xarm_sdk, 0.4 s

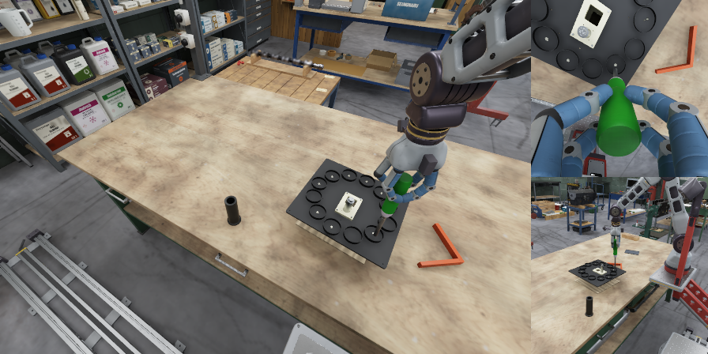R 665 125 289, 0 -14 -99, 44 -89 12, 11, tips 21 -14 144, 18 13 145, -18 4 141, -18 -5 142. Base. Head 30 48. Camera 247 229 684, 58 33 -74, 50 -87 0
arm.set_servo_cartesian([664.7, 125.3, 289.0, 172.8, 3.2, 26.1])
arm.set_gripper_position(73)
arm.move_thumb(20.7, -14.2, 143.7)
arm.move_index(18.4, 12.6, 144.5)
arm.move_middle(-18.4, 4.5, 141.2)
arm.move_ring(-18.4, -5.2, 142.2)
base.move(0.0, 0.0, 0.0)
head.move(29.7, 48.0)

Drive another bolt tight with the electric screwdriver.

arm.set_servo_cartesian([669.6, 127.5, 285.3, 172.6, 2.0, 26.6])
arm.set_gripper_position(0)
arm.move_thumb(17.9, 11.9, 128.8)
arm.move_index(18.4, -26.0, 118.3)
arm.move_middle(-18.4, -25.0, 119.6)
arm.move_ring(-18.4, 25.1, 119.4)
